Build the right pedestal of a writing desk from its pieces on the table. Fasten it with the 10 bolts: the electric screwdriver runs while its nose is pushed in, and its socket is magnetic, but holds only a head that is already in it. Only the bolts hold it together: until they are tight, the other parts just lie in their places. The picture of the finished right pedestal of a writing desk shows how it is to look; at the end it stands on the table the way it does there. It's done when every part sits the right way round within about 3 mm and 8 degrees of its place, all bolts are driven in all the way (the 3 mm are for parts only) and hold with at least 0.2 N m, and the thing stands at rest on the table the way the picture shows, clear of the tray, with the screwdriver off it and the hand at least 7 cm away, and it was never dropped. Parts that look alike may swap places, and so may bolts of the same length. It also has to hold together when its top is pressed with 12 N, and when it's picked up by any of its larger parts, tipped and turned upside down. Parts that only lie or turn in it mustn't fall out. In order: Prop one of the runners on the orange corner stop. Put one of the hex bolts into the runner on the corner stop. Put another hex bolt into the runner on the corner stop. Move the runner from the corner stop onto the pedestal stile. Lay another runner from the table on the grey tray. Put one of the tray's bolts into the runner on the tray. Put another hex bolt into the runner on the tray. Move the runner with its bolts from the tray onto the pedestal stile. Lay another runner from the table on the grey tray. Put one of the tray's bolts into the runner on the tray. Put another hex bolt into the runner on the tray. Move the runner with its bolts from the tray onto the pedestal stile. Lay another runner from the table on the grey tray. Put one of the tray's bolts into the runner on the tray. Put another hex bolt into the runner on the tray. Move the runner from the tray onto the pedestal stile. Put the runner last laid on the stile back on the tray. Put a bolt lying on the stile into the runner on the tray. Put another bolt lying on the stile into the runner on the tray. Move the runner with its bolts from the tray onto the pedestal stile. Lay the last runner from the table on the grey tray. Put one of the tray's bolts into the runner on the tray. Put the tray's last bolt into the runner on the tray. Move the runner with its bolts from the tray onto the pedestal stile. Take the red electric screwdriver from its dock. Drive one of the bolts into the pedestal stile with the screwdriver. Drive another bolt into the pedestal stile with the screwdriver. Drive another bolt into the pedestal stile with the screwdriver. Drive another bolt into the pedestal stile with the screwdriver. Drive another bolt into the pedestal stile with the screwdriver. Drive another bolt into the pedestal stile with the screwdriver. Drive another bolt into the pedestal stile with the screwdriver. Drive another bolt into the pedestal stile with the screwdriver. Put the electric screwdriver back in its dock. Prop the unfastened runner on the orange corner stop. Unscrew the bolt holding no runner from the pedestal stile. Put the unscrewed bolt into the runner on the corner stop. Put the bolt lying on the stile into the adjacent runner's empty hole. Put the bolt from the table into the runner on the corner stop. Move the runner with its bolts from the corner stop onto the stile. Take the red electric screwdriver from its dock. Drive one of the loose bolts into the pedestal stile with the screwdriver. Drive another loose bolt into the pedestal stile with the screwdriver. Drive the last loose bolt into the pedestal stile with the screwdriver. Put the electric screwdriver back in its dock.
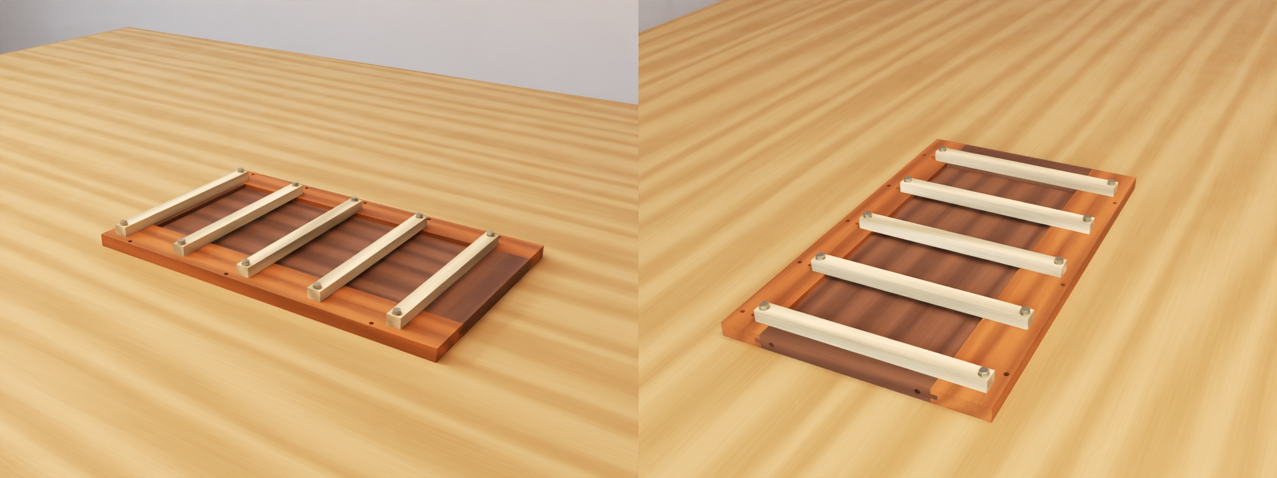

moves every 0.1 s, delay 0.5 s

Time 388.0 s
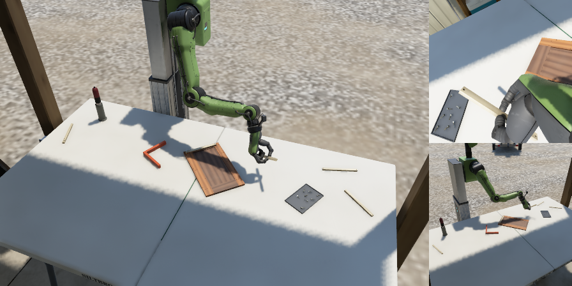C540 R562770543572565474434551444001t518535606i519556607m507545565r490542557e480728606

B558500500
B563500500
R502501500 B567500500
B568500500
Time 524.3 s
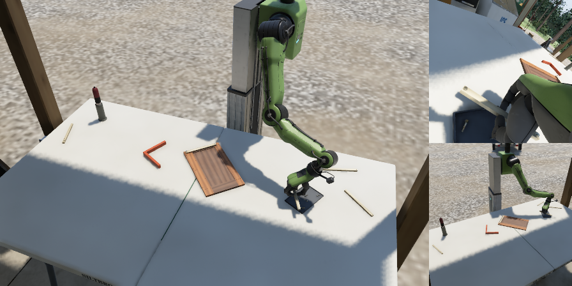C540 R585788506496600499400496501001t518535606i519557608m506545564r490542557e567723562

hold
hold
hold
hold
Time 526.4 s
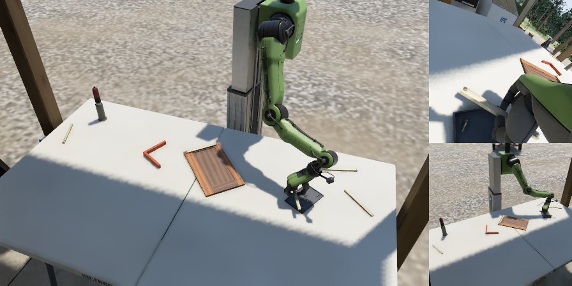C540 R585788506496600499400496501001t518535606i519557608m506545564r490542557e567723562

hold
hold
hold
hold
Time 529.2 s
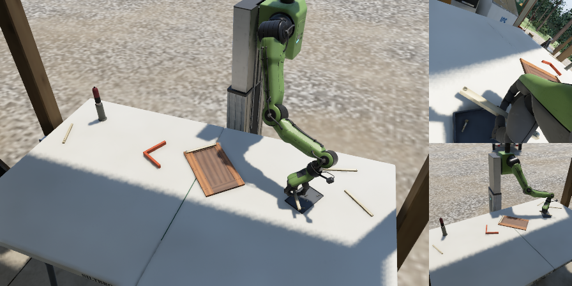C540 R585788506496600499400496501001t518535606i519557608m506545564r490542557e567723562

R498489491497500500500
R498487489496500500500
R498485488496501500500
R498486490496501500500
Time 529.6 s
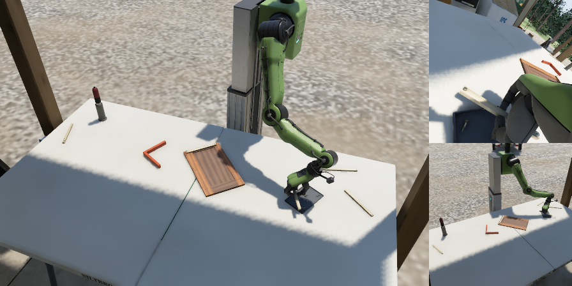C540 R585788506496600499400496501001t518535606i519557608m506545564r490542557e567723562

R499488492497500500500
R499492494498500500500
hold
hold
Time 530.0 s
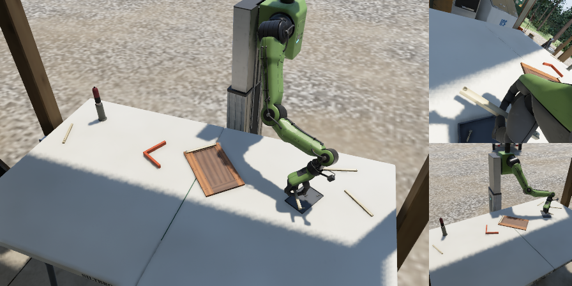C540 R584782501496600493400496501001t518535606i519557608m506545564r490542557e565721560

hold
Rt501503499
hold
hold
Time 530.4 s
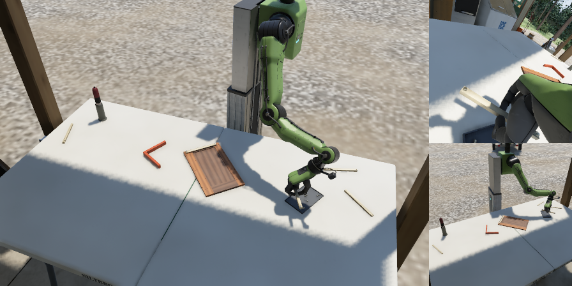C540 R584778498497599490400497502001t518535606i519557608m506545564r490542557e564720558

B501500499
R499500500 B501500497
R498500499 B502500496
R497500499 B503500494
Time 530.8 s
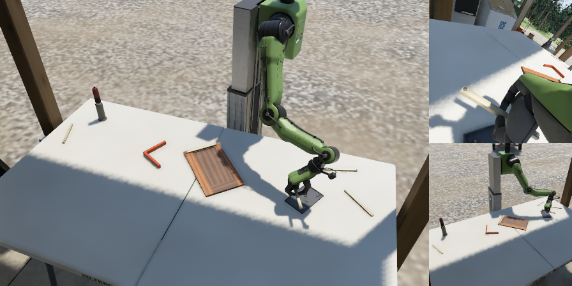C540 R584778498497599490400497502001t518535606i519557608m506545564r490542557e564720558

R497500500499501501500 B504500492
R497500500 B504500491
R497500500 B505500490
R498500500 B505500489
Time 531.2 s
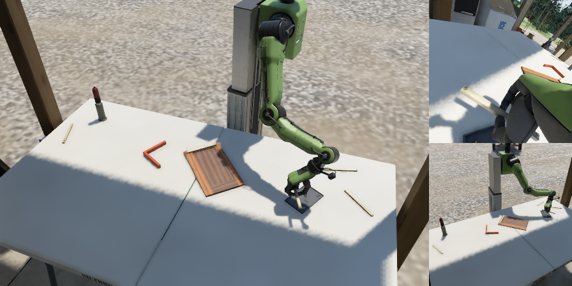C540 R583778497496599490400497502001t518535606i519557608m506545564r490542557e563720558

R498500499500501501500 B506500487
R497500499 B507500486
B508500485
R498501500 B508500484
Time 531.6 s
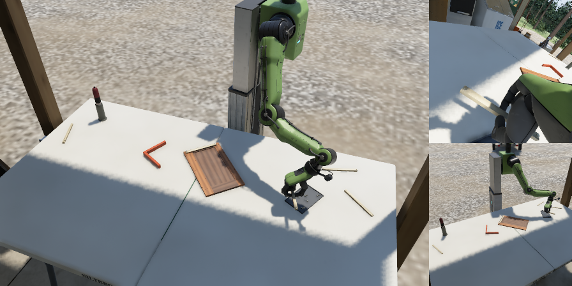C540 R579778496495599489400496506001t518535606i519557608m506545564r490542557e562720557

R497501500 B508500483
R497500500500501501500 B509500482
R498500500 B510500481
R499500500 B510500479
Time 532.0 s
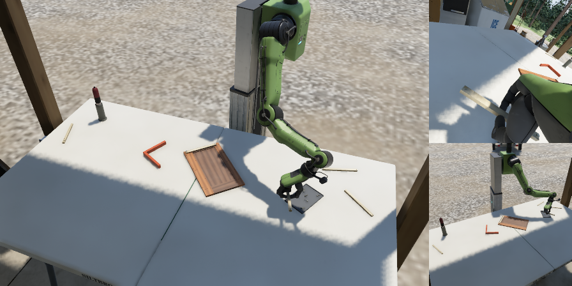C540 R574779494494599489401495511001t518535606i519557608m506545564r490542557e560720556

R498500500 B510500479
B511500478
R498500500 B511500478
R499500500500501500500 B511500477
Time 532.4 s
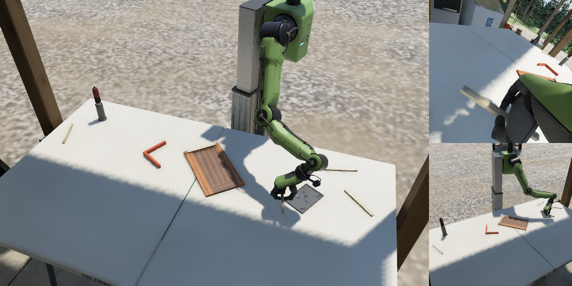C540 R567779492493599490402494517001t518535606i519557608m506545564r490542557e557720554

R499500500 B512500476
R499500500t500503499 B512500475
R499500500500500500500 B512500475
B512500476
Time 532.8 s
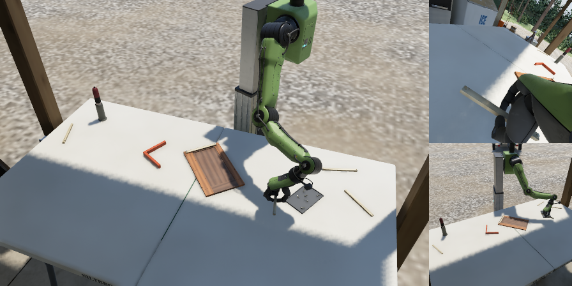C540 R559779490491599490403494524001t518535606i519557608m506545564r490542557e554720553

B512500476
B512500475
R499500501 B512500475
B513500475
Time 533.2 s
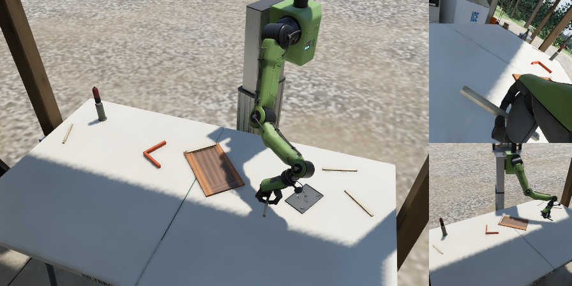C540 R551779488490599491405493531001t518535606i519556608m506545564r490542557e551719552

B513500475
B512500476
R501499500 B511500476
R501499500i501496497 B511500477
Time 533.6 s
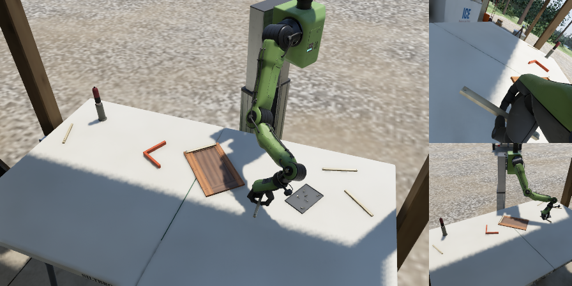C540 R542779488489599492408493538001t518535606i519556608m506545564r490542557e547720551

B511500477
R501500500 B511500478
R502500500 B511500478
B511500479
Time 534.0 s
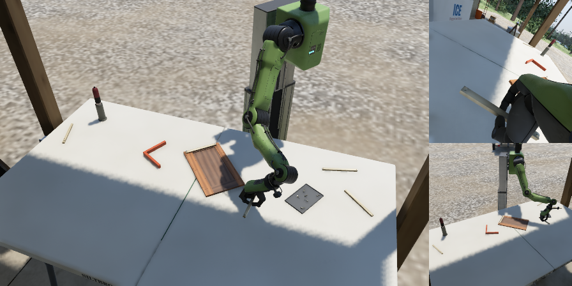C540 R534779487489599493411493545001t518535606i519556608m506545564r490542557e544720550

R501499500 B510500480
R502499499 B509500482
R502499499499499500500 B509500483
R502500500 B508500483
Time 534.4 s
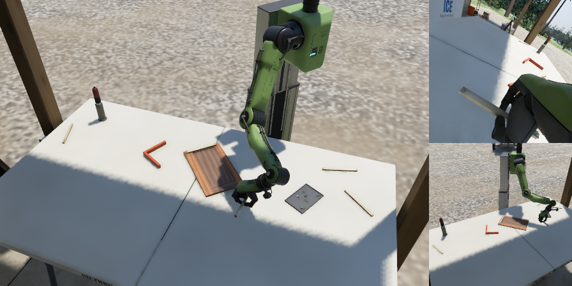C540 R528779488489599493414494551001t518534607i519556607m506545564r490542557e541720549

R502500500500499500500t501504498 B508500484
R502499499 B507500486
R502499499 B506500487
R502500499500500499500i500497499 B506500488
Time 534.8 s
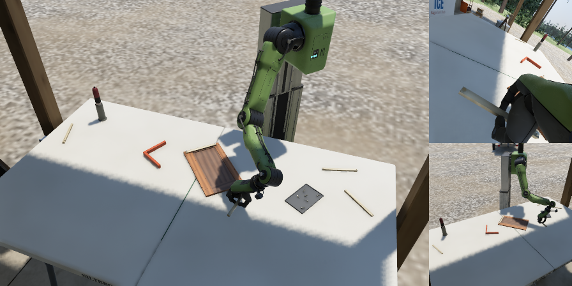C540 R522779488489599493417494555001t518534607i519556607m506545564r490542557e539720549

R503500499 B506500490
R503499499 B505500491
R503499499500499500500 B504500492
B503500494
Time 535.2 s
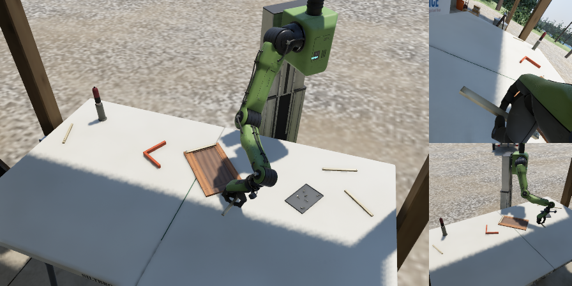C540 R518779488489599494419495558001t518535606i519556607m506545564r490542557e536720549

R502500499500499499500 B502500496
R503500499 B501500497
R504499499
R503499499
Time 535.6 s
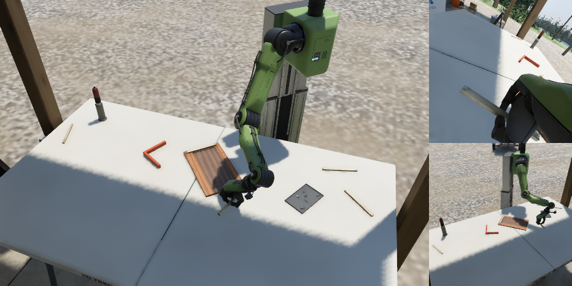C540 R516778488490599494420495560001t518535606i519557608m506545564r490542557e536720549

R502499499499499500500 B501500499
R501500500 B501500497
R499500501500500500500 B500500495
R497500501501501500500 B500500493
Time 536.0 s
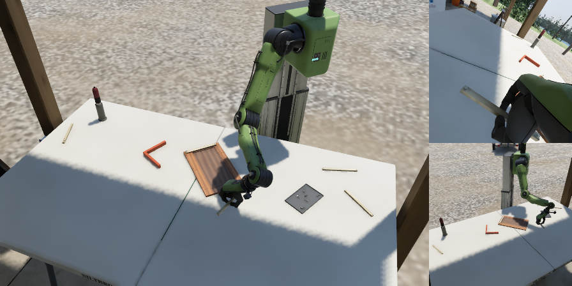C540 R516778488491599494420496561001t518535606i519557608m506545564r490542557e536720549

R497500502 B500500492
R497500501500501501500 B500500490
R497501502 B500500488
R497501502 B500500486
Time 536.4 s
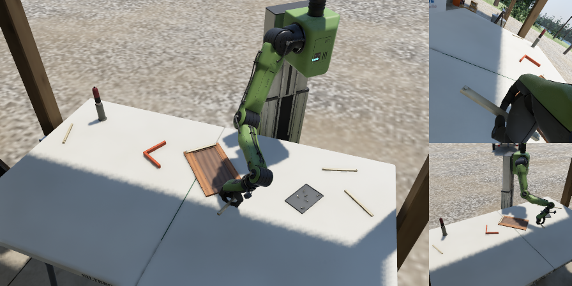C540 R515778488491599493421497561001t518535606i519557608m506545564r490542557e535720549

R497500502500501501500 B500500485
R497500501 B500500484
R498500501 B500500483
R498500501 B500500482
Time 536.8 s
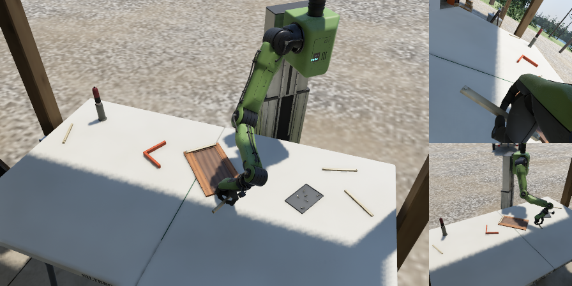C540 R510779491490599494423496564001t518535606i519557608m506545564r490542557e532720551

R498500502t500503499 B500500480
R498500502501501500500 B500500479
R498500502 B500500478
R498500501500501501500 B500500478
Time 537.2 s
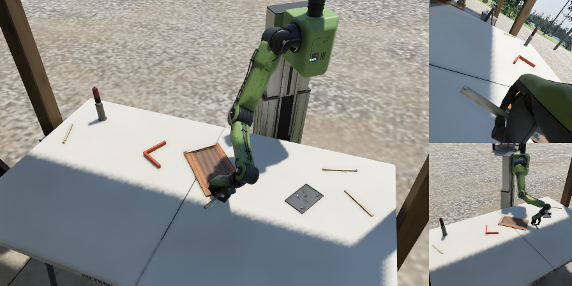C540 R502779497488599495427495568001t518535606i519557608m506545564r490542557e529720555

B500500477
R499499501 B500500476
B500500476
R499500501 B500500476
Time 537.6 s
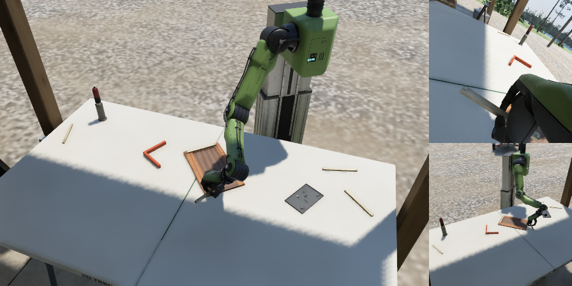C540 R494779504488599497432494573001t518535606i519557608m506545564r490542557e524720559

B500500476
B500500476
B500500476
B500500476
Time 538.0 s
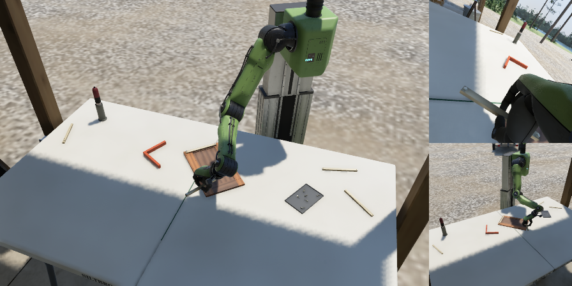C540 R485779512487599498438494578001t518535606i519557608m506545564r490542557e519720565

B500500476
R501500499 B500500477
B500500478
R501499499 B500500479
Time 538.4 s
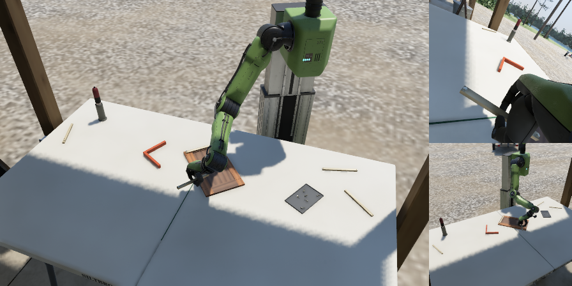C540 R477779521486599499444493583001t518535606i519557608m506545564r490542557e515720572

R501499499 B500500480
R502499499500499500500 B500500481
R502500499 B500500481
R502500499 B500500483
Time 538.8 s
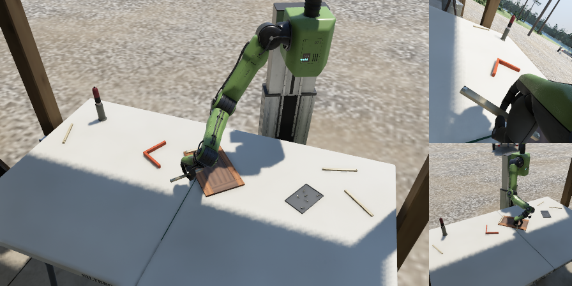C540 R470779530487599499450494586001t518535606i519557608m506545564r490542557e512720577

R501500498500500500500 B500500485
R502499497 B500500486
R502499497500499500500 B500500487
R502499498 B500500489
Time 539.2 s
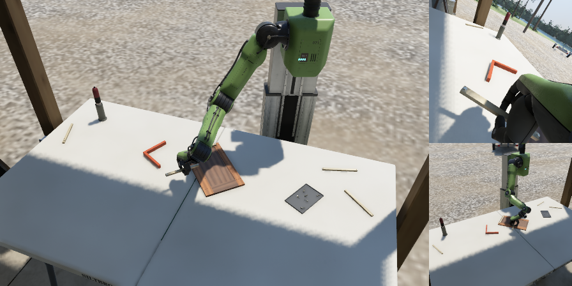C540 R465779538487599500454494589001t518535606i519557608m506545564r490542557e510720583

R502500498500499500500 B500500491
R502500497 B500500492
R502499497500499499500 B500500494
R503499497 B500500496
